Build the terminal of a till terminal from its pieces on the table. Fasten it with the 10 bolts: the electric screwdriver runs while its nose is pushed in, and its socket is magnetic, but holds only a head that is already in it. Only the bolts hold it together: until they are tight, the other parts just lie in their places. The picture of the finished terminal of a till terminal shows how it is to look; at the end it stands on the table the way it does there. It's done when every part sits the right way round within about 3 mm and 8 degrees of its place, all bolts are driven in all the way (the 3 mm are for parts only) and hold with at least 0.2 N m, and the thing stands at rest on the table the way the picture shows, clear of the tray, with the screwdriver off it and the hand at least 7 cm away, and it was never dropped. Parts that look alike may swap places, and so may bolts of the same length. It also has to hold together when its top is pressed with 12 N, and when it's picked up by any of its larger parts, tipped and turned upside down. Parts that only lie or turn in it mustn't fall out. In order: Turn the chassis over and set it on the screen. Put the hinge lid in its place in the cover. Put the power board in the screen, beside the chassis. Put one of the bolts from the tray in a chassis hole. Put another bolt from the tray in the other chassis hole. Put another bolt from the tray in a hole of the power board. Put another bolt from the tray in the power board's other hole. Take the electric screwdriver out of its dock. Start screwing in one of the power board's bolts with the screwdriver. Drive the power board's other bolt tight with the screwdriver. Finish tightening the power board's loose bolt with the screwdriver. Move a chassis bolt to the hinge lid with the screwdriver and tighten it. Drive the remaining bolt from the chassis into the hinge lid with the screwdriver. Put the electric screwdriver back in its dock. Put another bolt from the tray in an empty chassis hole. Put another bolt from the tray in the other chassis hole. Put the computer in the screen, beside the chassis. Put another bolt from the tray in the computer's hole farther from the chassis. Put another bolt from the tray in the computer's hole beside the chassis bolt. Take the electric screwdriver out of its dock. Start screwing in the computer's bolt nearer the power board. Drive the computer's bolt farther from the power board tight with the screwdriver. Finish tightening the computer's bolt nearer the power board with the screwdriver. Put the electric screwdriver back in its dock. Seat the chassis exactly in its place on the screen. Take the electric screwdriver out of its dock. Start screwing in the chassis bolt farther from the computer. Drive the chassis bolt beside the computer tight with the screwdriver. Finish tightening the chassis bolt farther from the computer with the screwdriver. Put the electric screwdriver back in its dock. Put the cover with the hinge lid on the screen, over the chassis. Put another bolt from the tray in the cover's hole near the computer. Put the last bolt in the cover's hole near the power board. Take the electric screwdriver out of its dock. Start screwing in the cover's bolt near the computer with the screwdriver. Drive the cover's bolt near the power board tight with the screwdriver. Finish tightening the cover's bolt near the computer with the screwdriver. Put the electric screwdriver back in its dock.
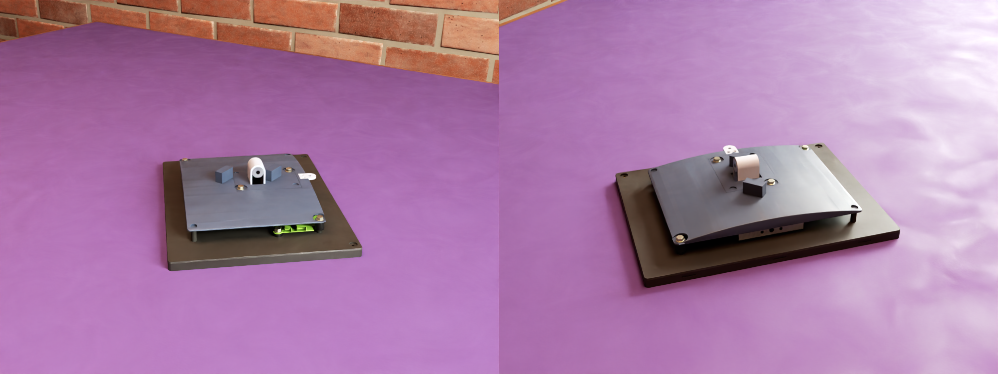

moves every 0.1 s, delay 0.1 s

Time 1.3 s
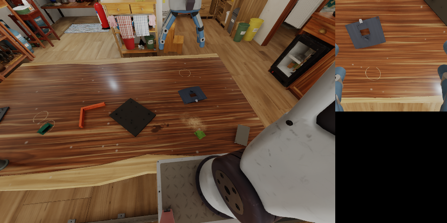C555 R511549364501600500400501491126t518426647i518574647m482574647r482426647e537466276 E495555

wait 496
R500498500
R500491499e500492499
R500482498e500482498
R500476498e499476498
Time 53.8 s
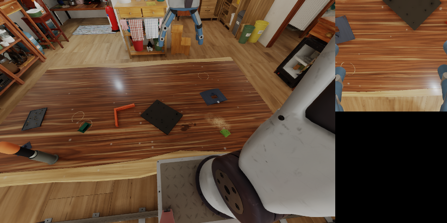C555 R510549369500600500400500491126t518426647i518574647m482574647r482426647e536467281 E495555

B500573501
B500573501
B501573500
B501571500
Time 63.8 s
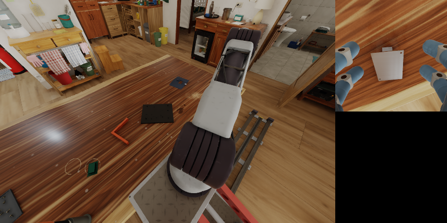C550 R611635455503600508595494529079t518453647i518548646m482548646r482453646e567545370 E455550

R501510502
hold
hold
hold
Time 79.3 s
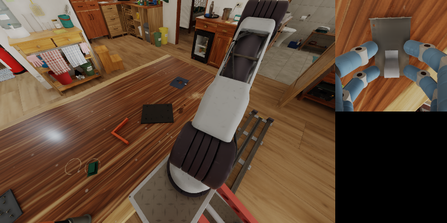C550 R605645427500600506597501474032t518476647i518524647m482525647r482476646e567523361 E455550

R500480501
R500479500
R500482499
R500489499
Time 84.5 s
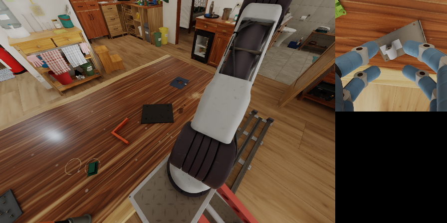C550 R601633424500600501550499586030t518477647i518523647m482523646r482477646e563515357 E455550

R498503498499480500500
R498504499500488500500
R499507500500494500500
R499511499
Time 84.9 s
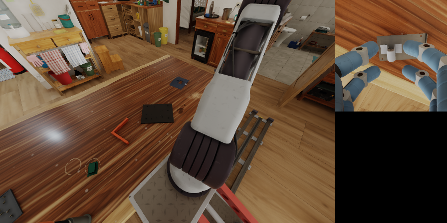C550 R600634424499600500526500597030t518477647i518523647m482523646r482477646e563515358 E455550

R499514499
R500514499
R500510500
hold
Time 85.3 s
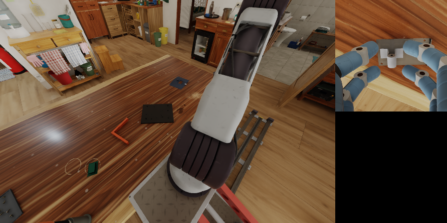C550 R600640423499600500525500597030t518477647i518523647m482523646r482477646e564518359 E455550

hold
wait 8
R500501500
R500503500
R500506500
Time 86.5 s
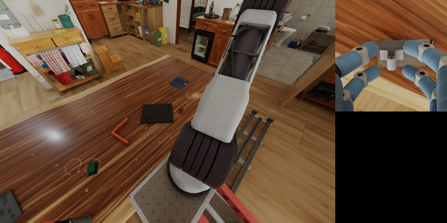C550 R600640424499600500525500597030t518477647i518523647m482523646r482477646e564518360 E455550

R500509500
R500511500
R500511500
R500509500
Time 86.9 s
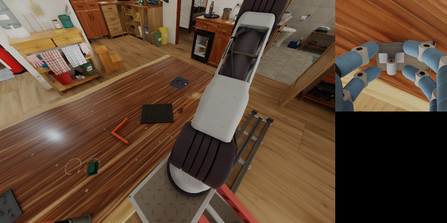C550 R600643424499600500525500597030t518477647i518523647m482523646r482477646e565520360 E455550

R500506500
R500504500
hold
hold
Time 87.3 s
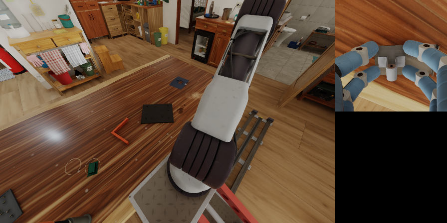C550 R600646424499600500525500597030t518477647i518523647m482523646r482477646e565522361 E455550

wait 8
Rt500501500i500499500
Rt500504500i500495500m500496500r500504500
Rt500505500m500495500
Rt500505500i500494500m500495500r500504500
Rt500505500i500494500m500495500r500504500
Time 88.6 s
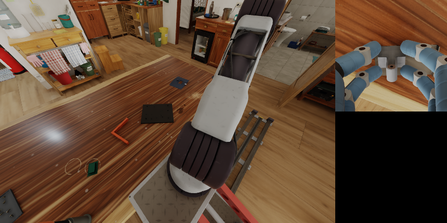C550 R600646424499600500525500597021t518482647i518518647m482519647r482480646e565522361 E455550

Rt500505500i500494500m500495500r500504500
Rt500505500i500494500m500495500r500504500
Rt500505500i500494500m500495500r500504500
Rt500505500i500494500m500500499r500504500
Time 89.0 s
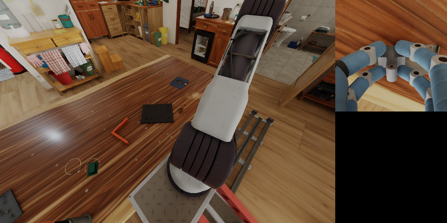C550 R600646424499600500525500597009t518487647i518512647m482515647r482484646e565522361 E455550

Rt500505500i500494500m500501500r500504500
Rt500505500i500494500r500499500
Rt500503500i500498499m500499500r500501500
Rt500503498i500494497m500494498r500506498
Rt500506496i500489494m500488495r500512495
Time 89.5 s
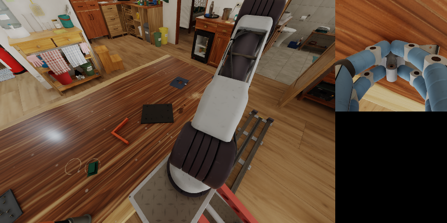C550 R599646424499600500525500597000t518493647i518507647m482515647r482486647e565522361 E455550

Rt500510494i500484491m500483492r500517492
Rm500484493
Rr500516493
Rt500509496
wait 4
R500498500
R500496500
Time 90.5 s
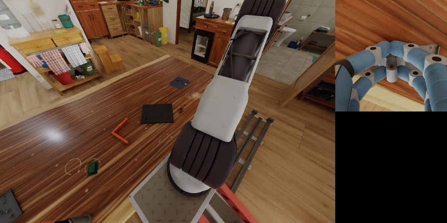C550 R599646424499600500525500597000t518494646i518505645m482513646r482488646e565522361 E455550

R500495500
R501495500
R501496500
hold
